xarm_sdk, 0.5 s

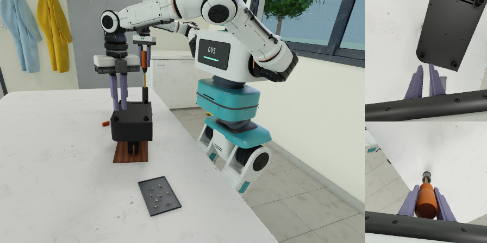R 224 -565 1017, 0 2 -100, 66 -75 -1, 36. L 521 25 992, 0 -1 -100, -100 -8 0, 16. Base. Camera 676 717 1257, -46 -79 -41, -88 48 6
right.set_servo_cartesian([224.0, -565.5, 1016.9, -179.2, -0.9, 41.6])
right.set_gripper_position(242)
left.set_servo_cartesian([521.1, 24.7, 992.0, 179.9, -0.4, -85.2])
left.set_gripper_position(104)
base.move(0.0, 0.0, 0.0)

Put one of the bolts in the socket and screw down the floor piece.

right.set_servo_cartesian([289.4, -486.2, 1028.9, -167.9, -18.8, 37.8])
right.set_gripper_position(3)
left.set_servo_cartesian([496.9, 80.0, 958.2, 179.5, -0.5, -30.9])
left.set_gripper_position(61)
